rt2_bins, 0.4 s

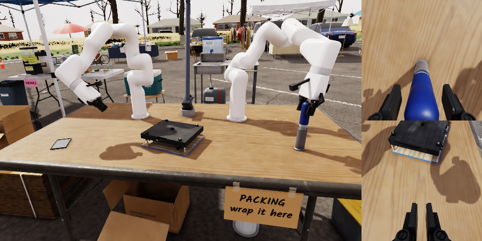R 421 -391 188, -1 71 -71, 100 1 -1, 12. L 440 599 200, 6 -20 -98, -96 -30 0, 58. Camera 1441 247 524, -91 -19 -36, -19 98 -5

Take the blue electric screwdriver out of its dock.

0 128 128 128 128 128 128 221 128 128 128 128 128 128 203
